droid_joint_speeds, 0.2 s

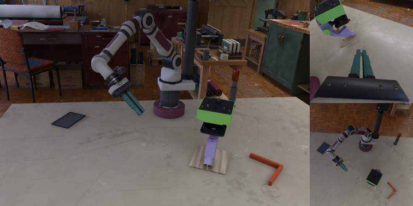R joints 50 39 89 23 91 48, 399 -195 201, 45 62 -65, 61 -74 -29, 6. Camera 1390 -289 674, -91 14 -40, 14 99 3

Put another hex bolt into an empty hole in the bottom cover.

[-0.32, -0.07, 0.12, 0.12, 0.37, -0.66, 1.00]
